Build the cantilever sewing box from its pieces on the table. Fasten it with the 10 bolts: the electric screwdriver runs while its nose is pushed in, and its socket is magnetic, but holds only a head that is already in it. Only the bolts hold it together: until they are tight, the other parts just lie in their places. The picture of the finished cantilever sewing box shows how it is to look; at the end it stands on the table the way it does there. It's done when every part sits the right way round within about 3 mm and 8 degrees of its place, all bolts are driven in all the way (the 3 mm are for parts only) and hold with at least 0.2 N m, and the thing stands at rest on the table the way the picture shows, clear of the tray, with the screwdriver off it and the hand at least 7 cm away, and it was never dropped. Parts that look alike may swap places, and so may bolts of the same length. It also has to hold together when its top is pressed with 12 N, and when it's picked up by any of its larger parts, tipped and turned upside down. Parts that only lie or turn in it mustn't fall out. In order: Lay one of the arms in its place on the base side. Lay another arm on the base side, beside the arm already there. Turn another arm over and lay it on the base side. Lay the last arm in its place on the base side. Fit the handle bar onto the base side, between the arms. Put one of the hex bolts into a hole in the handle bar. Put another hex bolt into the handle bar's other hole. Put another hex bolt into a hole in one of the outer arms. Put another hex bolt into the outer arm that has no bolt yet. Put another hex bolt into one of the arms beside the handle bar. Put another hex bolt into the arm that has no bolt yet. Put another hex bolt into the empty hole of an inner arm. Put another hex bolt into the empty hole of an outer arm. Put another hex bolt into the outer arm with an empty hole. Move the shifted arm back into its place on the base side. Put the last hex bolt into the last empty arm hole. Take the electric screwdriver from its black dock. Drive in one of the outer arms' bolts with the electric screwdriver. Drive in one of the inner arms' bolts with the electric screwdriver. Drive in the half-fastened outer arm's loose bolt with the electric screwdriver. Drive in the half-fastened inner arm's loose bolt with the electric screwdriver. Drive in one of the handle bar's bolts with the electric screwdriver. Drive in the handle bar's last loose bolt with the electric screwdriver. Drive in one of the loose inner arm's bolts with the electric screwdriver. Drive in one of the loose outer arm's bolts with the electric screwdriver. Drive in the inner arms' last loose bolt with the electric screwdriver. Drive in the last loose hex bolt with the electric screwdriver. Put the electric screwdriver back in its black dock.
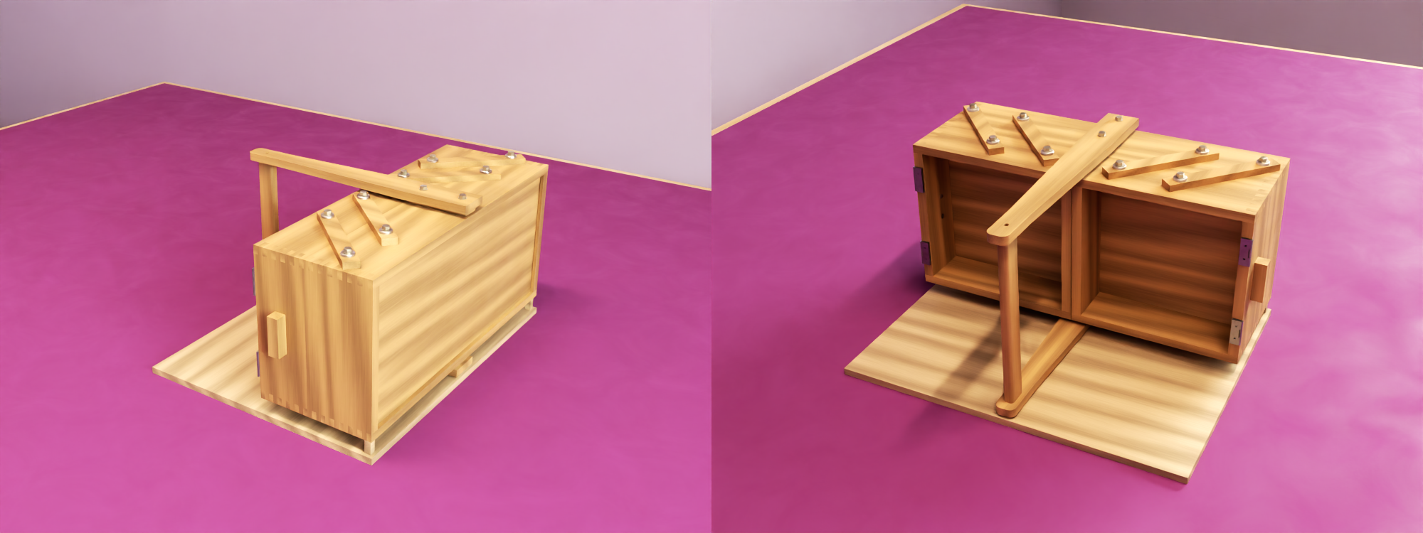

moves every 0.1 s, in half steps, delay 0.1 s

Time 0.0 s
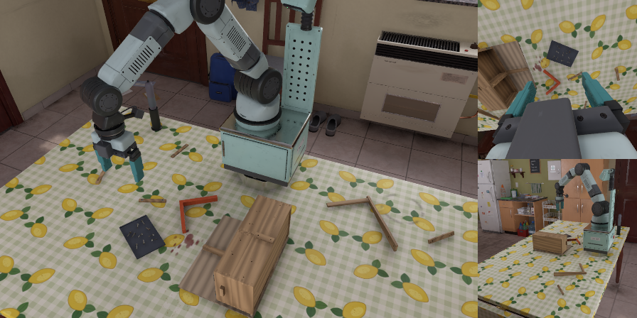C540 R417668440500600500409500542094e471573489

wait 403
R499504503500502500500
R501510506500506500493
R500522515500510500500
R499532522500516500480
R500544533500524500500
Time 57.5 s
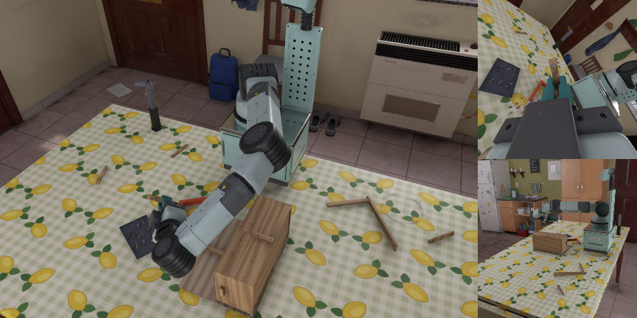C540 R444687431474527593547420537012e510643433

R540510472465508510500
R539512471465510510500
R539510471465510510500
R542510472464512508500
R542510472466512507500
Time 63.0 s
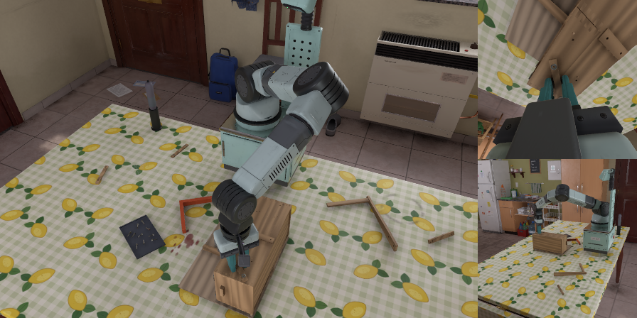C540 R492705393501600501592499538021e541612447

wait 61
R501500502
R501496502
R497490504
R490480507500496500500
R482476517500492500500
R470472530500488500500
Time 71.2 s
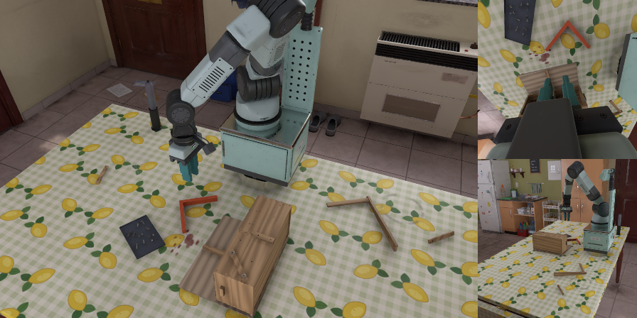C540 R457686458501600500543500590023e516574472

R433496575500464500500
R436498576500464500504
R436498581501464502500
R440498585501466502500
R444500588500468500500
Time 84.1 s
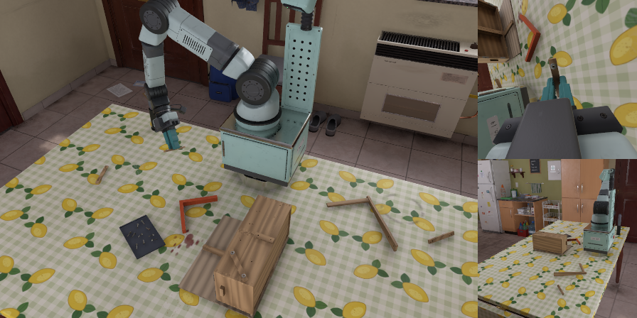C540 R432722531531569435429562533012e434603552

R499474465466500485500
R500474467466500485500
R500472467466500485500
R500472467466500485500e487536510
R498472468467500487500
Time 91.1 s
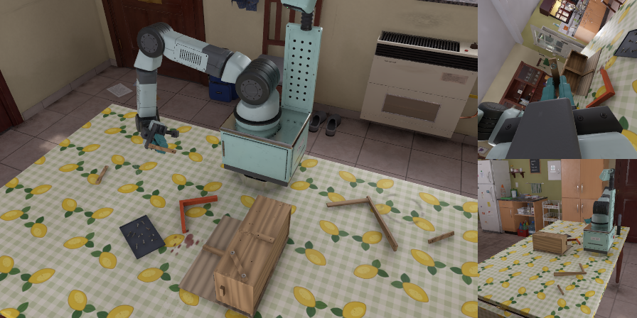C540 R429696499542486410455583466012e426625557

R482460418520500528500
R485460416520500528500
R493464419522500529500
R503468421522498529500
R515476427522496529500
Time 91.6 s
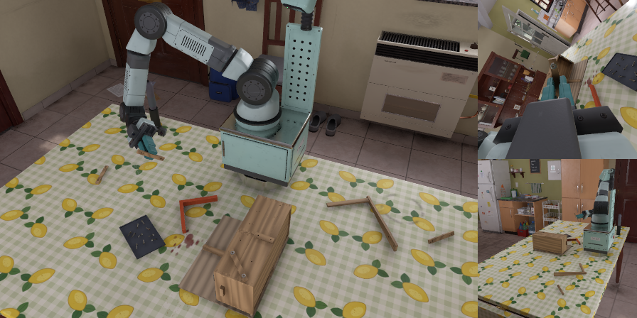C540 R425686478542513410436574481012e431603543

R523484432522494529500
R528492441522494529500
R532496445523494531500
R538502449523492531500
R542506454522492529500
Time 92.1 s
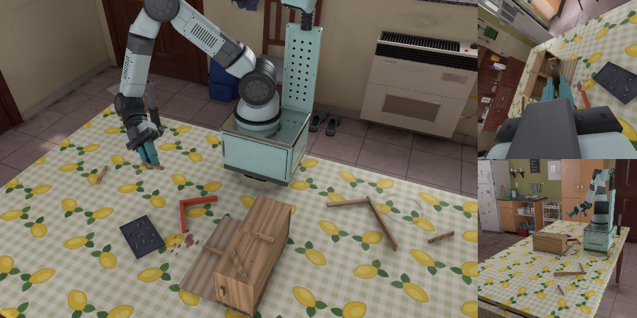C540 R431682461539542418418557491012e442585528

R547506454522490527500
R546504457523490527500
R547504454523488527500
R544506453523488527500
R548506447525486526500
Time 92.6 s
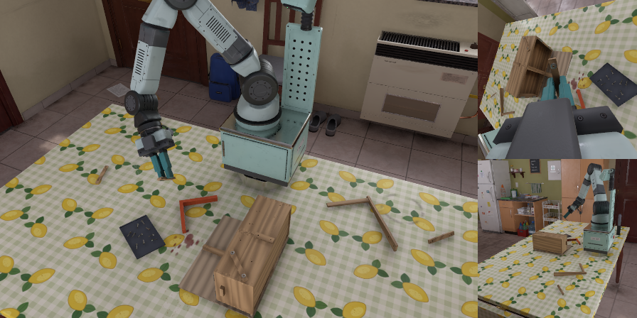C540 R443683448532567433407537492012e456574516

R546508443525486526500
R550510437524486524500
R552512436525486521500
R556514432525484521500
R559516433525484519500
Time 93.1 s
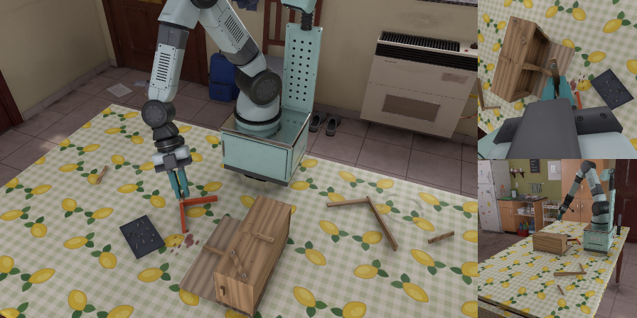C540 R457686433522586455403518486012e469569500

R562518434523486520500
R565520436522486519500
R572522438523486516500
R578524444525486515500
R582524449525486515500
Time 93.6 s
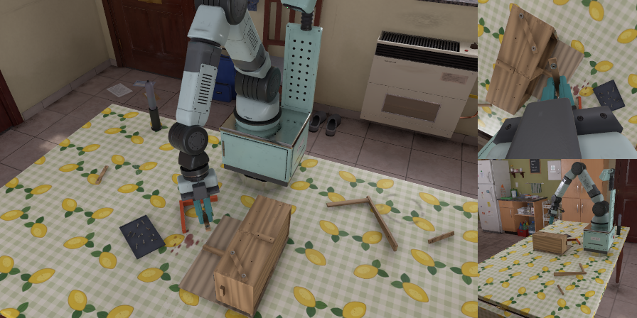C540 R473691416512597477403506475012e487572479

R582524458521486512500e583532437
R573526468518488511500
R560526477515490508500
R546524485511492506500
R532522492508494503500
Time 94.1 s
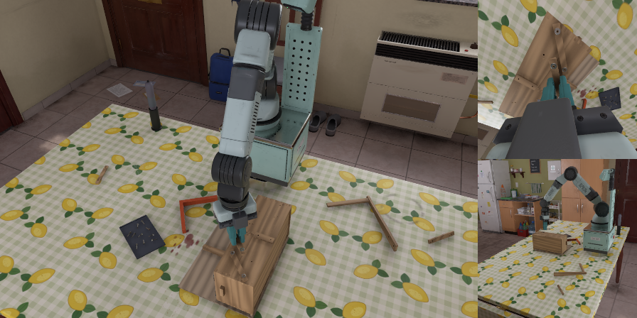C540 R492698406502600496407501464012e506581463

R517518494
R506514499
R502506499500500500500
hold
R500500500
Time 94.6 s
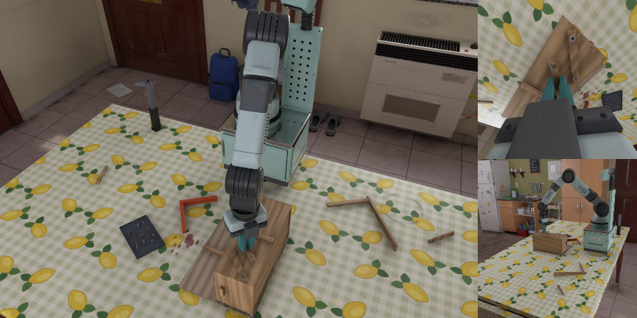C540 R497702404501600500408501462012e509584459

hold
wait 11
R500504500
R499510498
R501514497
R501514497
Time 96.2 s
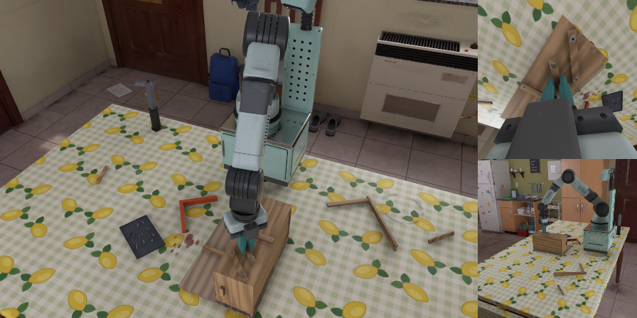C540 R497703404501600500408501462012e509585459

R500512500
R500508500
R500506500
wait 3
R499504498500500500515
R499504498500500500509
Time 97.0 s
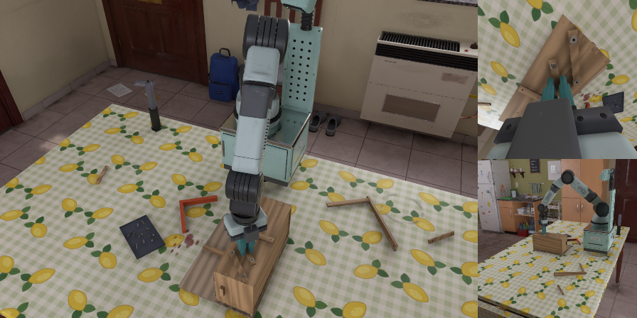C540 R497705404500600500408501462012e509586458

hold
R500502500
hold
hold
hold
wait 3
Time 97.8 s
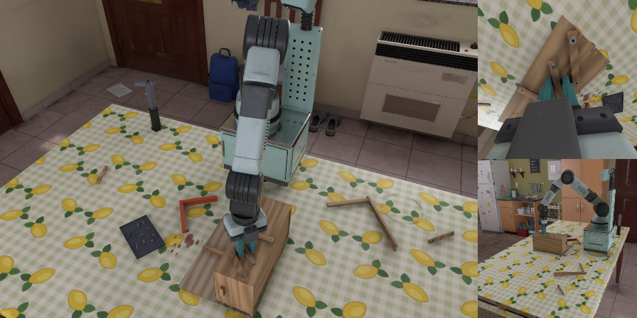C540 R497705404500600500408500462022e509586457

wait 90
R501496502
R497492504
R490486507
R481486516503502501500
R465490529506504499500
R449496542508506498500
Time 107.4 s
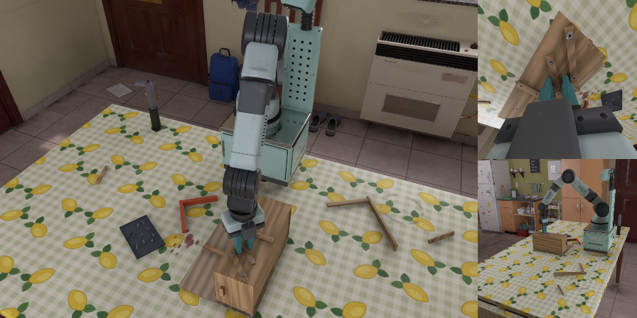C540 R495703406500600501408500462021e508584459

R433506551511508499500
R422514560513510500500
R419518564515508500500
R420518566514508498500
R420516566514508498500
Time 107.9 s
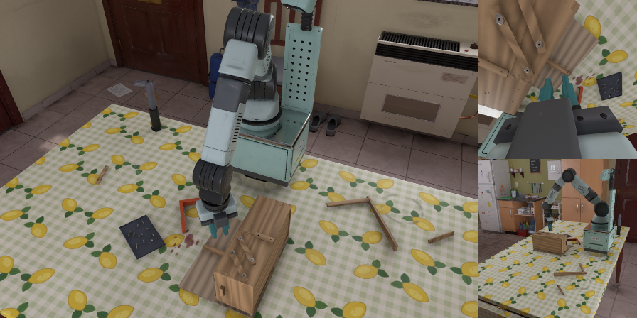C540 R479704418501600510405504468021e499584461

R419514567513510500505
R419512564514510502500
R419510564514508502500e465516496
R418504565513508500500
R419500564513508500497
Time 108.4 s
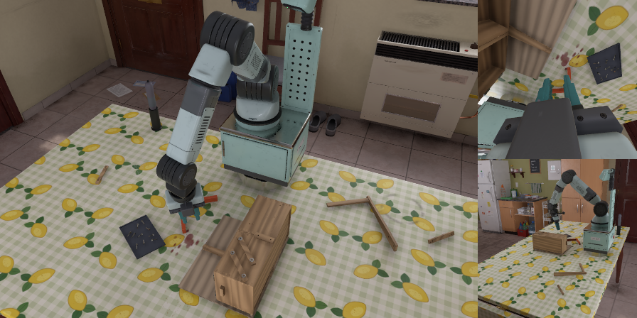C540 R456708437503597523403508478026e487587461

R417500567516510501500
R419500567516510501500
R418500565514508502500
R415500568514508502500
R418498569514508502500e461524501
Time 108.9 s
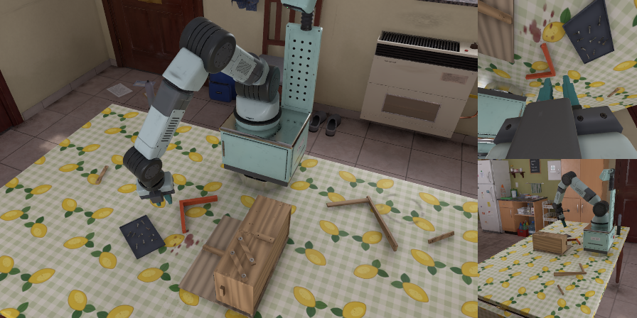C540 R434708454505593535401510487023e476591462

R420498570514508502500
R422498565514508502500
R419498564515508504500
R416500566515508504500
R419504564512506503500
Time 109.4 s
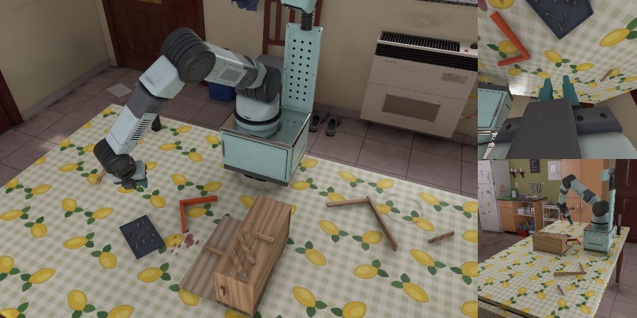C540 R413708472507588547401510496023e464598463

R422510565512506503500
R420516566515508504500
R421524563515508504500
R422530560513506505500
R422536560513506505500
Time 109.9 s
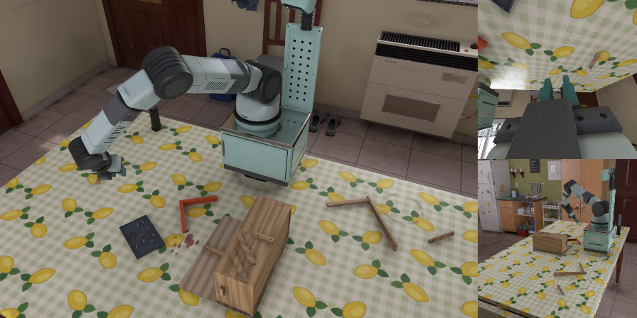C540 R394710487508582556400508503023e449611466

R425542557513506505500e447586518
R425546557513506505500
R427552556513506505500
R434554553511504504500
R444554546508502503500
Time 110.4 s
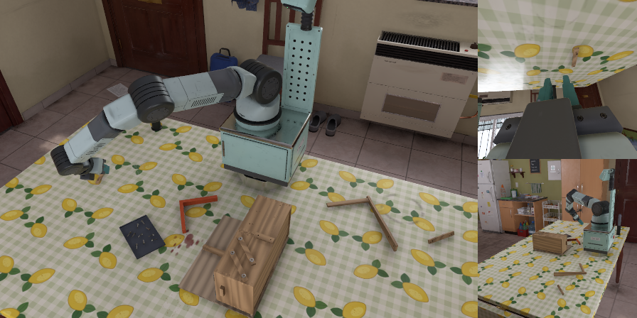C540 R372722504509574566401503510023e434634473

R456546534506502504500
R471534522506502504500
R484522512
R493514503
hold
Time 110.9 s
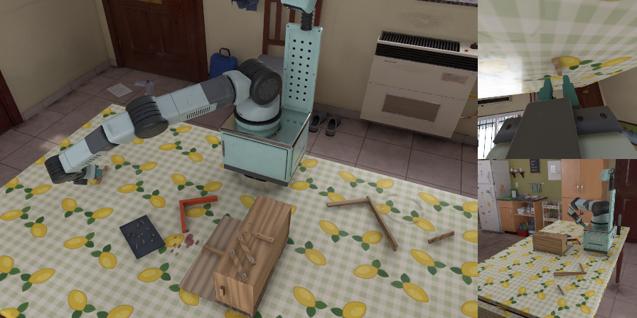C540 R362733513509571570401500513023e427653482

hold
hold
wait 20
R500502500
R500506500
R500512500
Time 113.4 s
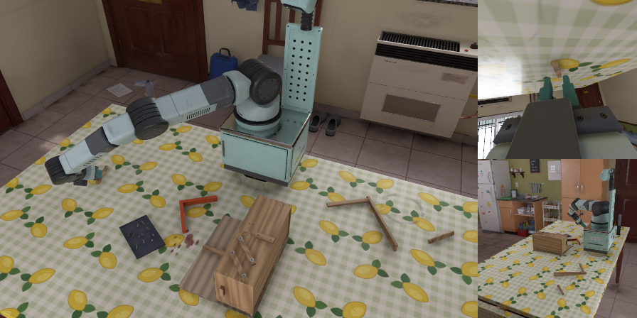C540 R361734512509571570401500512023e427654483

R498522501
R498528501
R499526503
R499520503
R499512503
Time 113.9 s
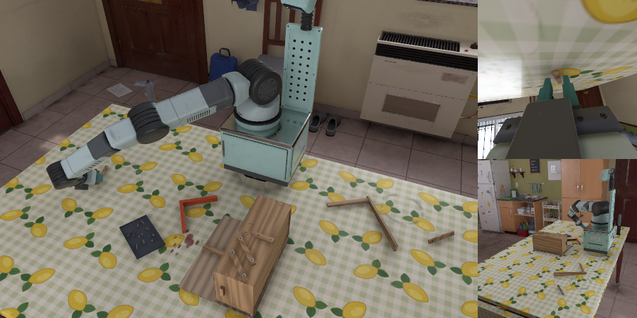C540 R361739513509571570401500512023e427660485

R500506500500498500500
hold
hold
hold
R500500500500500500486
hold
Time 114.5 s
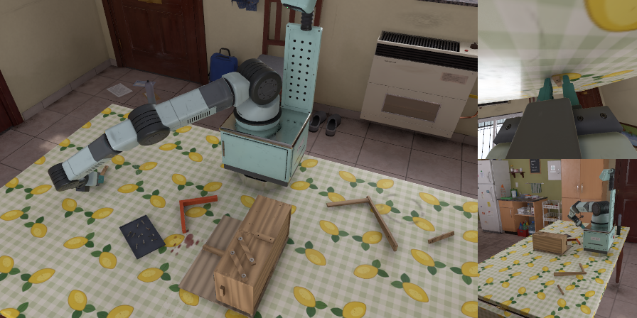C540 R361741513508571570401500512023e427661485

hold
hold
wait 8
R500494500
R500486500
R500474496496500500500
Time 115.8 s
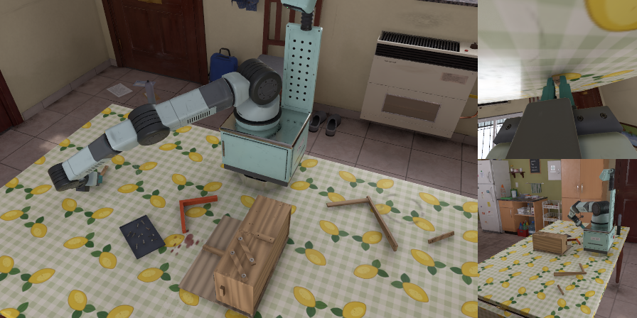C540 R361741513508571570401500512013e427661485

R503466492491500500500
R505464487483500501500
R509466481473500504500
R511470475465500505500
R512474474462500504500
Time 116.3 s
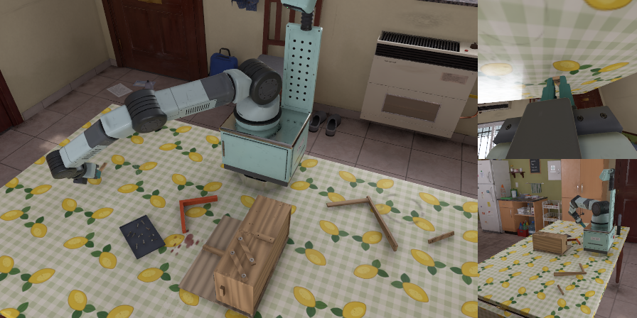C540 R362733510507579561401500512013e428645482

R514474474462502504500
R514474474460502505500
R514474474460500503500e505424535
R513474472461500503500
R512474470462500504500
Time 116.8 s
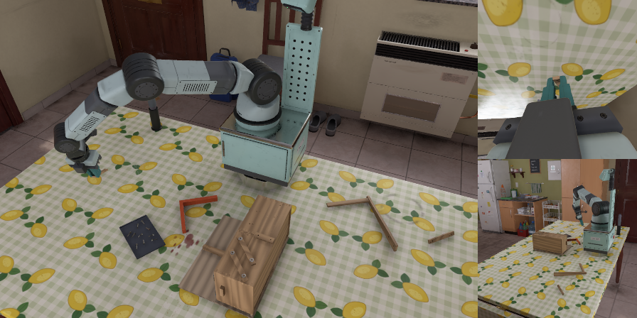C540 R365726503504595530401500512013e429621488

R513474472462500504500
R513480472460500503500
R511488473460500503500
R511496473460500505500
R511500473460500505500
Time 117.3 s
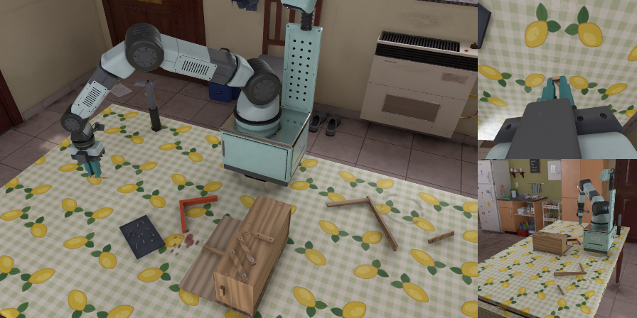C540 R369720495500600495401500512013e430607503

R511502473460500505500
R511502473461500503500
R511502471461500503500
R511502473460500505500
R513504472460500505500
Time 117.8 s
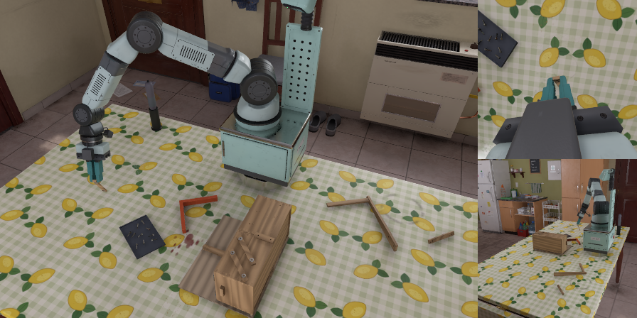C540 R372721488496592461401501512013e427606524

R513502472460500505500
R512500474460500503500
R511500477460500503500
R510504489462500504500
R511510504465500505500
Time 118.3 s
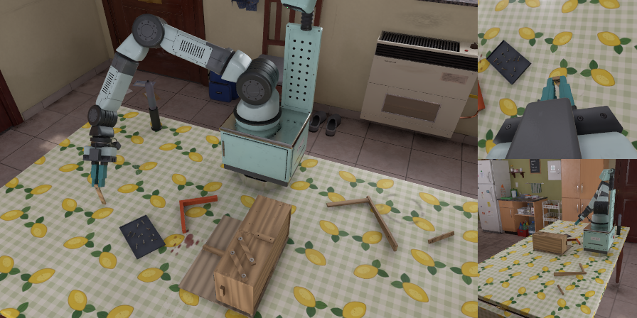C540 R375721481492573432401501512013e426617548

R509514524475500503500
R505518540487500501500
R505520548502500499500
R507520552514500498500
R507522548527500496500
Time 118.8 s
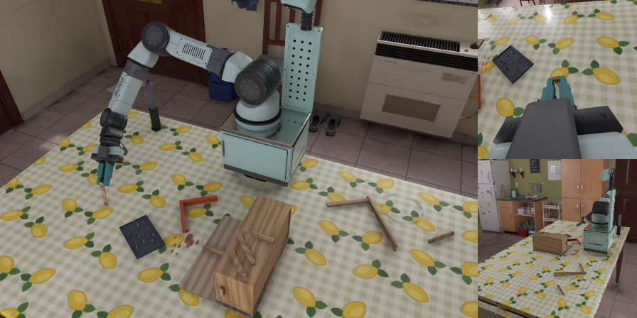C540 R377724488491560420401500512013e428628564

R506524541535500495500
R505524535538500496500
R505526531540500495500
R504524527540500495500
R504524522540500495500
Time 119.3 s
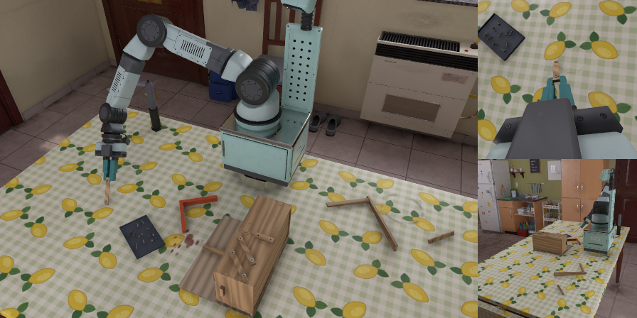C540 R378729498492578437401500512013e427617553

R503524521540500495500
R501524517540500495500
R501524517540498495500
R502524514540498495500
R503528512538500496500
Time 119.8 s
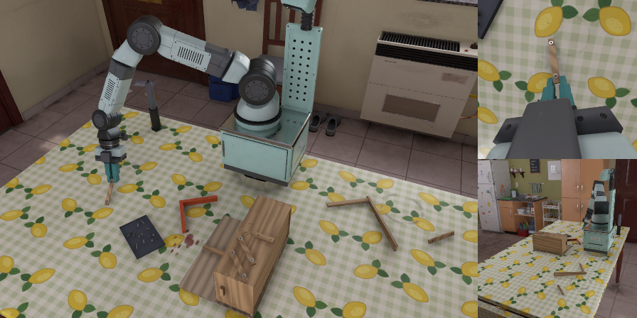C540 R379736504497595470401501512013e425612530

R502530510536500497500
R502524508530500497500
R502518504523500498500
R501512502
R500506500504500500500
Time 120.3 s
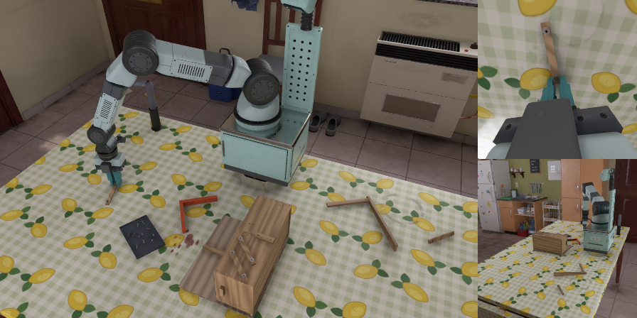C540 R380742507500600498401501512013e425616507

hold
hold
hold
R499500498500500500514
hold
R500500500
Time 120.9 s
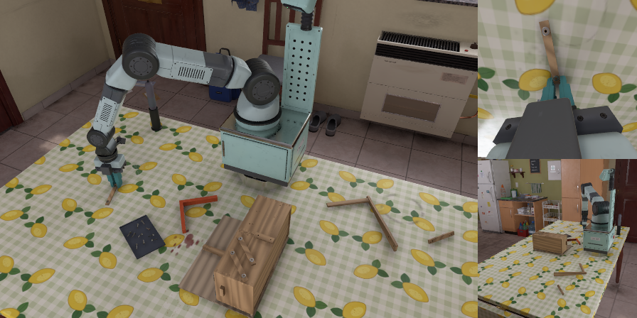C540 R380743507500600499401500512013e425617505

hold
hold
R500496500
R499490498
R498486490e507494481
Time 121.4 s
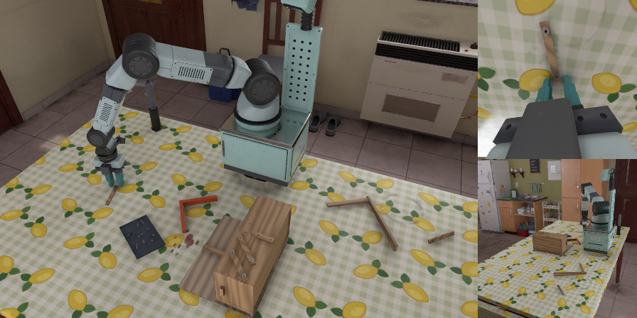C540 R380743507500600499401500512027e425616505

R497486479
R497488466
R495492460
R494494459
R496496462
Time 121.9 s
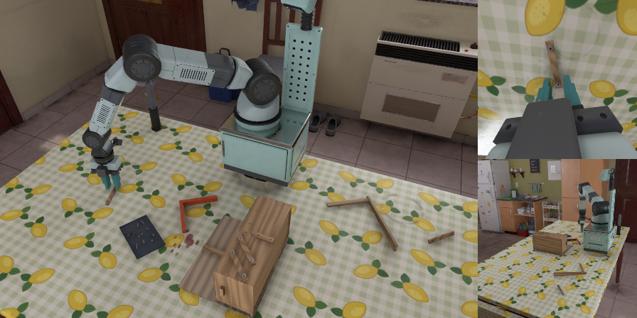C540 R379740499500600499401500512027e427615499

R495498471
R496498482
hold
R501500497
hold
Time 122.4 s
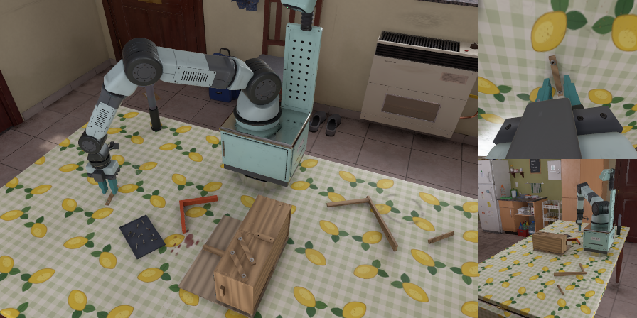C540 R378739494500600500401500512027e428616495

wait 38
R500500500500500500503
R500504500
R500510500500500500496
R502516499
R502520499
R500516500
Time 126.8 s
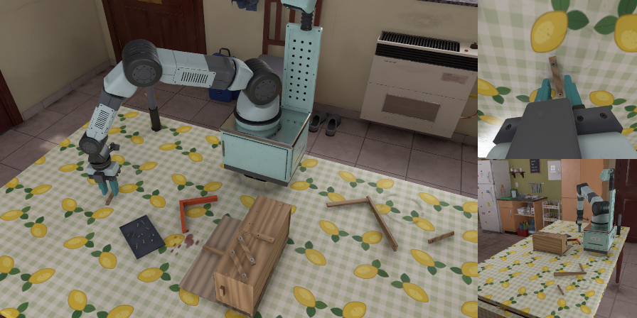C540 R378741494500600499401500512026e428617495

R498510501
hold
hold
R500500500500500500486
hold
